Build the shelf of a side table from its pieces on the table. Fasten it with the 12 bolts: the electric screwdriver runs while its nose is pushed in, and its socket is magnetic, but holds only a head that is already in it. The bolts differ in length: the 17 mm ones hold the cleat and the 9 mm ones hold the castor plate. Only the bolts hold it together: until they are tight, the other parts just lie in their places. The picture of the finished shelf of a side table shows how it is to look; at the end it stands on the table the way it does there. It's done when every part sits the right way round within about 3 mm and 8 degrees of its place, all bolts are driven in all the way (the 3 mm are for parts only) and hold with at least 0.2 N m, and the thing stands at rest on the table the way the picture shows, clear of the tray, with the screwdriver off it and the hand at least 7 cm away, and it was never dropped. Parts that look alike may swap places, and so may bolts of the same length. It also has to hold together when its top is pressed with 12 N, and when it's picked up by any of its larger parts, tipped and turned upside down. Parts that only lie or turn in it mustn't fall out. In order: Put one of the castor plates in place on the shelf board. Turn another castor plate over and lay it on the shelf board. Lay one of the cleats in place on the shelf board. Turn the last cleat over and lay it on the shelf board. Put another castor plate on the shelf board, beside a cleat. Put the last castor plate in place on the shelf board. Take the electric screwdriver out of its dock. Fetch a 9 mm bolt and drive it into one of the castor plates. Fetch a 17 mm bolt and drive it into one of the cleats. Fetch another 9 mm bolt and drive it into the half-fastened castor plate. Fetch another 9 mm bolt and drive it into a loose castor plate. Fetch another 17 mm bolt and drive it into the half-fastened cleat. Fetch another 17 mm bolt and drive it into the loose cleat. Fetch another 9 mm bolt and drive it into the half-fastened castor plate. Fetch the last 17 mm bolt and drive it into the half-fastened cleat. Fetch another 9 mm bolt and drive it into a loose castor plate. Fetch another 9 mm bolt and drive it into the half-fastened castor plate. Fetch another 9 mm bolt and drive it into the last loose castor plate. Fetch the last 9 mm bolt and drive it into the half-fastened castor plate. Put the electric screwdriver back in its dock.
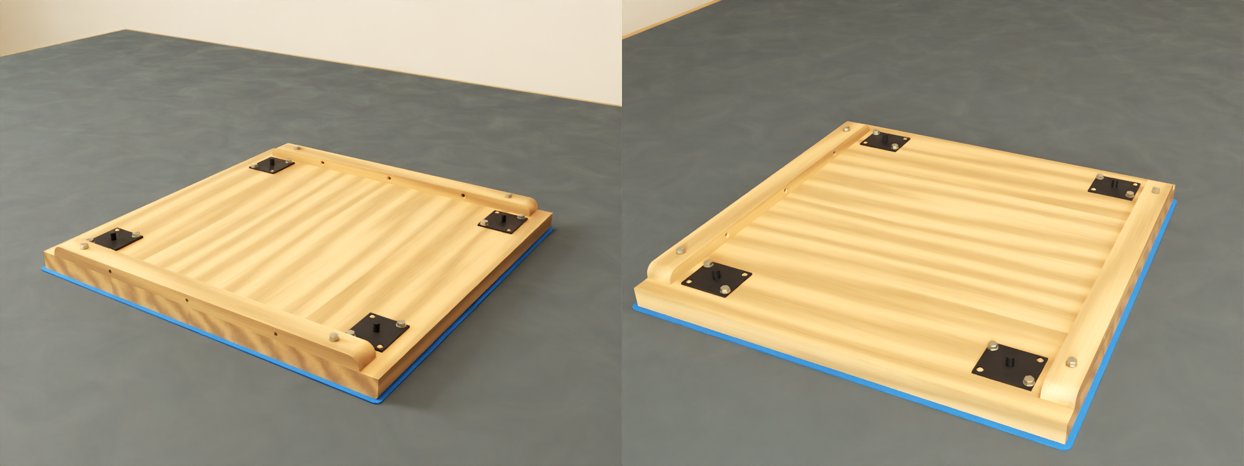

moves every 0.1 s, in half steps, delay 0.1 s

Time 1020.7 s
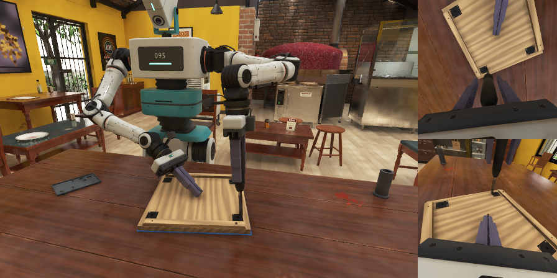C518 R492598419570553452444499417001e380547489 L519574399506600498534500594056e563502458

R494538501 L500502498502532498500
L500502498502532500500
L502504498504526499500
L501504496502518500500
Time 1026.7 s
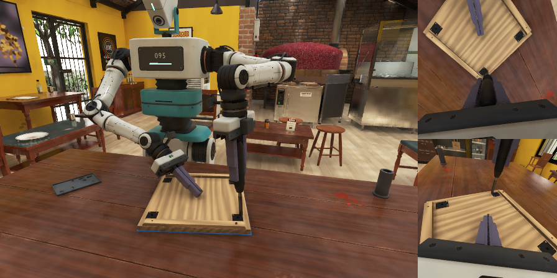C518 R492598419570553452444499417001e380547489 L519574398510599504563491577030e558503454

hold
hold
hold
hold
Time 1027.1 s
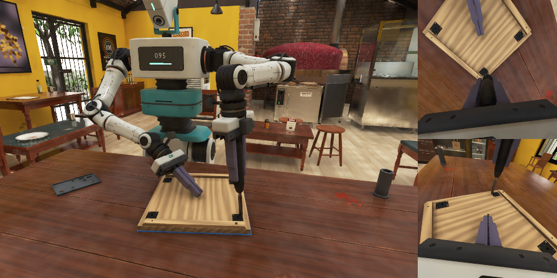C518 R492598419570553452444499417001e381547489 L518574398511599504563490577030e558503453

hold
hold
L499504494
L501504492502500498500
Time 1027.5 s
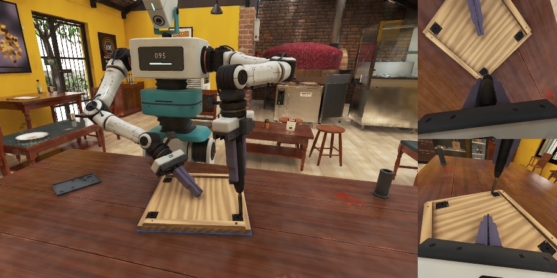C518 R492598419570553452444499417001e381547489 L518574398511599503563490577030e558503453

hold
L499504492501500496500
L498504490504500497500
L498504490503500495500
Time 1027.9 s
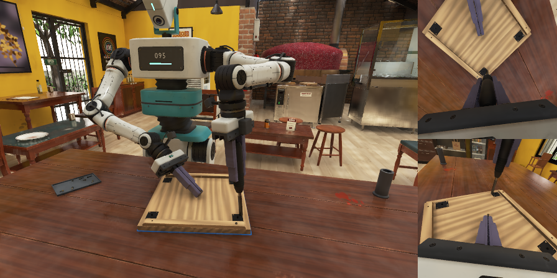C518 R492598419570553452444499417001e381547489 L518574398512599504563489577030e557503453

L497504492
L499504492503500495500
L498504490
L497504492503500495500
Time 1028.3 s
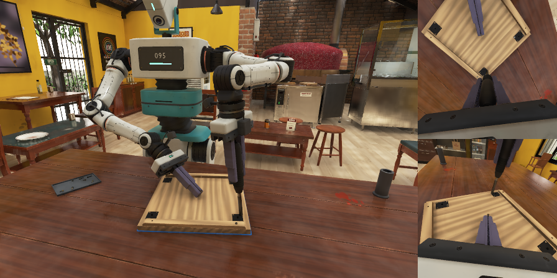C518 R492598419570553452444499417001e381547489 L518574397513599506563487577030e555503451

hold
L499504492
hold
hold
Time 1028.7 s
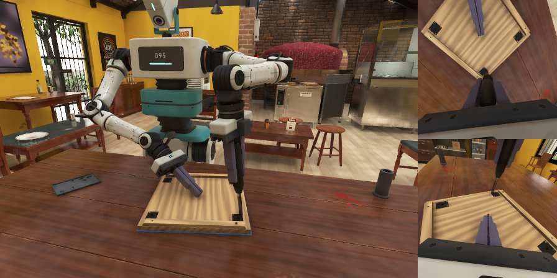C518 R492598419570553452444499417001e381547489 L518574397513599507562486577030e555503451

hold
hold
L499502492
L497502494501502496500
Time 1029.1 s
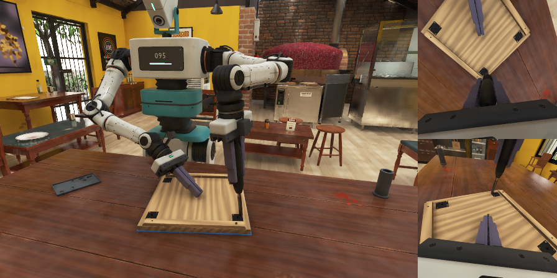C518 R492598419570553452444499417001e381547489 L518574397513599507562486577030e555503451

L497502492
L497502492503500495500
L496504491
L496504491503500495500
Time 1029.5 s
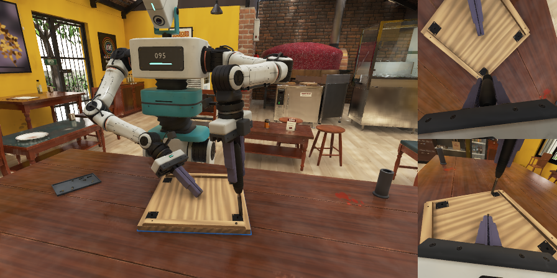C518 R492598419570553452444499417001e381547489 L518574397514599507563486577030e554503451

L496504491505500495500
L496504491505502493500
L494504491
L496504491505500495500
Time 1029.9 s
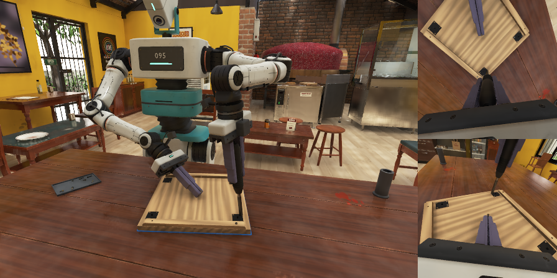C518 R492598419570553452444499417001e381547489 L517574396515599508563484576029e553503450

L494504489507500493500
hold
L494504491
L497504492505500495500
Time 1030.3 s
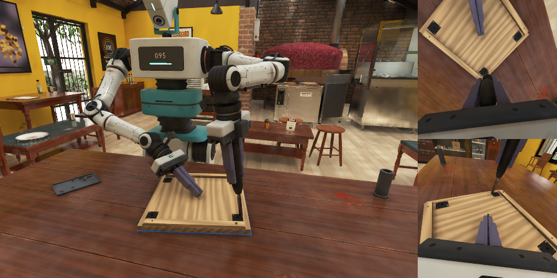C518 R492598419570553452444499417001e381547489 L517574396516598510562482576030e551503449

hold
hold
hold
L500504498
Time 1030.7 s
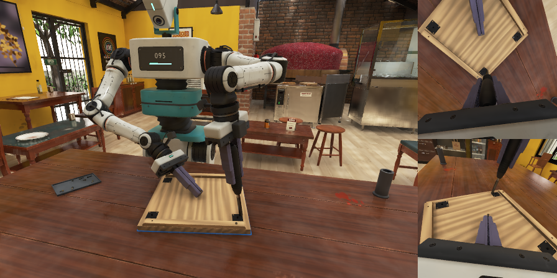C518 R492598419570553452444499417001e381547489 L516574395518598512562479576030e549503447

hold
hold
hold
L503504495500498502500
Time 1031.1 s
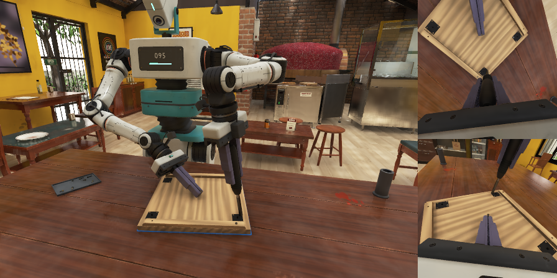C518 R492598419570553452444499417001e381547489 L516574395519598511562479576030e548503447

L503504495500496502500
L505504495500490502500
L505504493500488500500
L505504493500486500500
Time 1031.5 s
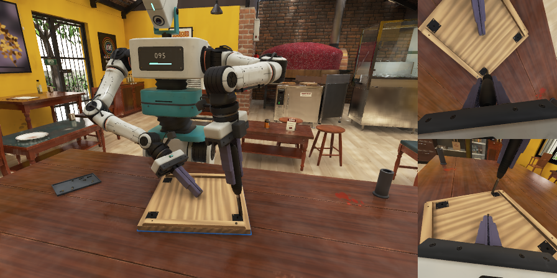C518 R492598419570553452444499417001e381547489 L516574395518598512559480578030e548503447

L505504493500486500500
L505504493500486500500
L505504493502486500500
L504504491502486500500
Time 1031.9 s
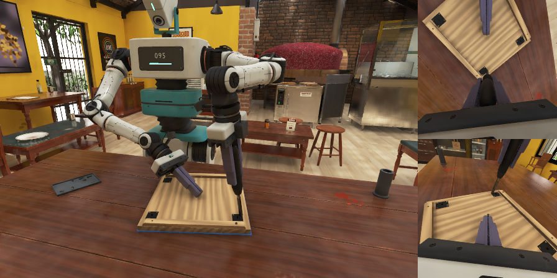C518 R492598419570553452444499417001e381547489 L516574395516598514551480584030e548503447

L505504493502486500500
L505504493502488502500
L505504493502490502500
hold
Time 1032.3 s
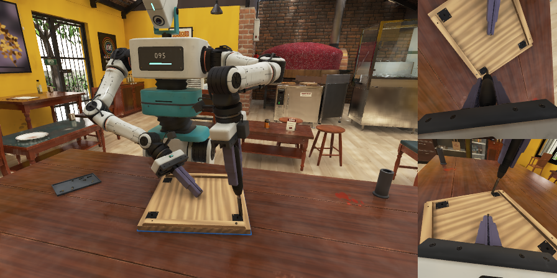C518 R492598419570553452444499417001e381547489 L516574394515598515543480588030e547503446

hold
hold
hold
hold
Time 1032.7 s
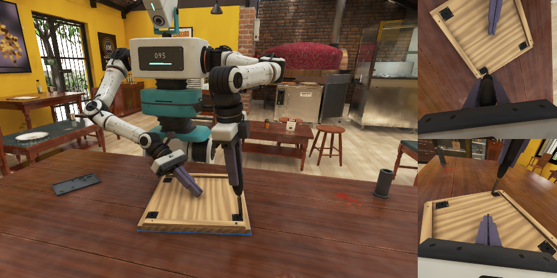C518 R492598419570553452444499417001e381547489 L516574394515598515541480589030e547503446

hold
hold
L503504493502496500500
L503504493502494500500
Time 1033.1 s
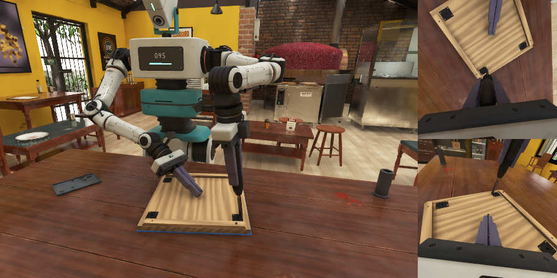C518 R492598419570553452444499417001e381547489 L517574394514598515541480589030e547503446

L505506493502490500500
L505504493502488500500
L505504493504486499500
L503504493504486499500
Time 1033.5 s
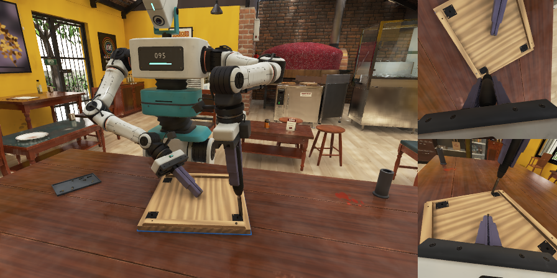C518 R492598419570553452444499417001e381547489 L517574394513598516535481592030e547503446

L503504493504486499500
L505506493504486499500
L505504493504486501500
L505506493504484501500
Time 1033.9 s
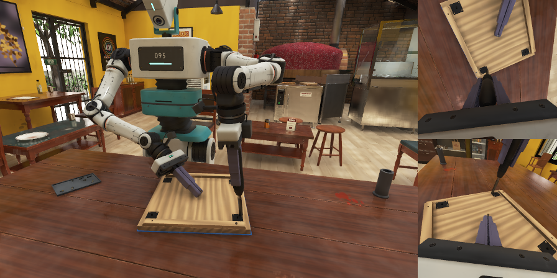C518 R492598419570553452444499417001e381547489 L517574394512598516525481595030e547504446

L505506493506488499500
L503506493506492499500
hold
hold
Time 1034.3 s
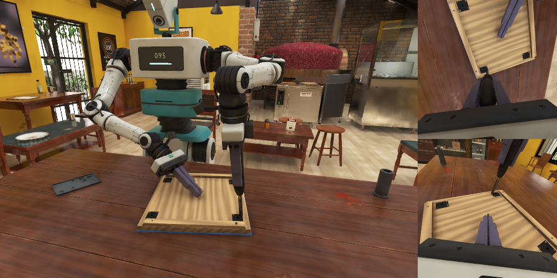C518 R492598419570553452444499417001e381547489 L517574394510598517517482597030e547504446

L501506494506498501500
hold
hold
hold
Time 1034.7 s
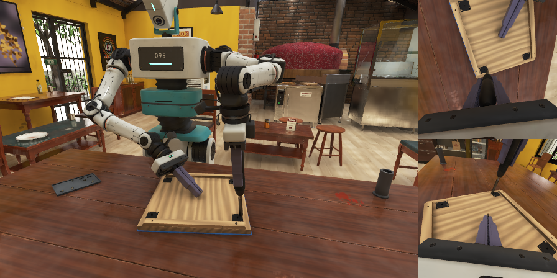C518 R492598419570553452444499417001e381547489 L517574393509598517516481597030e547504446

hold
hold
L499508496
hold
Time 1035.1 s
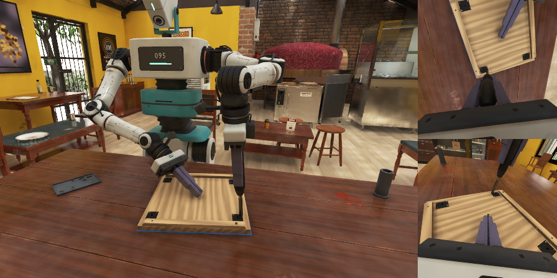C518 R492598419570553452444499417001e381547489 L517574394509598518516481597030e547504446

hold
hold
hold
hold
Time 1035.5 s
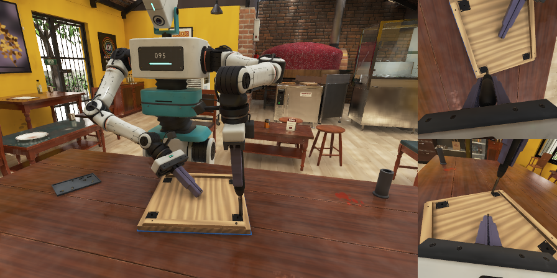C518 R492598419570553452444499417001e381547489 L517574394509598517516481597030e547504446

hold
hold
hold
hold
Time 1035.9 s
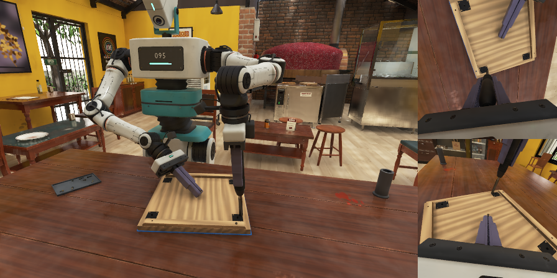C518 R492598418570553452444499417001e381547489 L517574393509598517516481597030e547504446

hold
hold
hold
hold
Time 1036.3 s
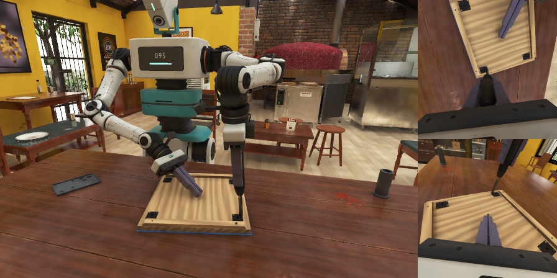C518 R492598418570553452444499417001e381547489 L517574394509598517516481597029e547504446

hold
hold
hold
hold
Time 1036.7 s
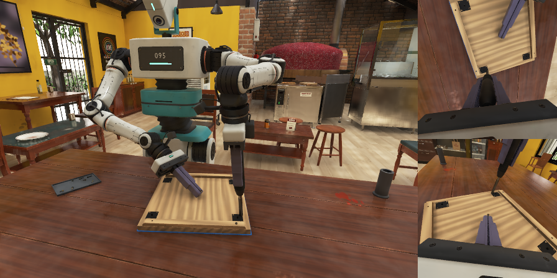C518 R492598418570553452444499417001e381547489 L517574394509598517516481597030e547504446

hold
hold
hold
hold
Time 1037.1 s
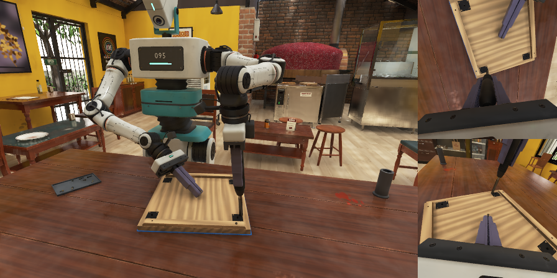C518 R492598418570553452444499417001e381547489 L517574394509598517516481597030e547504446

hold
hold
hold
hold
